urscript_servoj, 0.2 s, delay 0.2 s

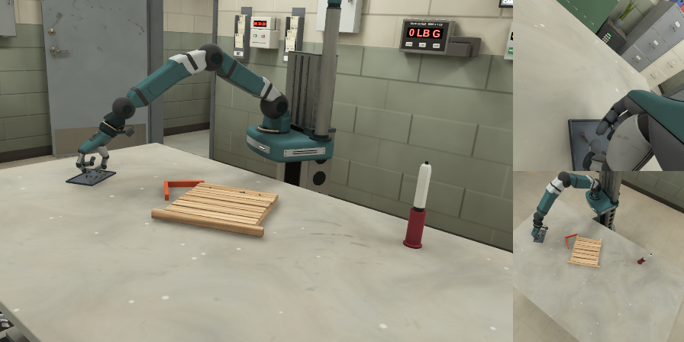R joints -7 52 72 19 -1, 768 103 31, -1 -1 -100, 99 14 -1, 2, tips 18 34 106, 18 60 108, 7 43 72. Torso joints 508. Base. Camera 905 1599 501, -42 -86 -29, -90 42 6
servoj([-0.1244, 0.9107, 1.2622, 0.3293, -0.0188])
rq_move(250)
set_thumb([0.018, 0.034, 0.106])
set_index([0.018, 0.060, 0.108])
set_middle([0.007, 0.043, 0.072])
set_torso([0.508])
set_base([0.000, 0.000, 0.0000])

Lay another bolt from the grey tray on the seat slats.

servoj([-0.1092, 0.9615, 1.2173, 0.3161, -0.0198])
rq_move(251)
set_thumb([0.018, 0.036, 0.106])
set_index([0.018, 0.059, 0.108])
set_middle([0.007, 0.044, 0.070])
set_base([0.000, 0.000, -0.0002])
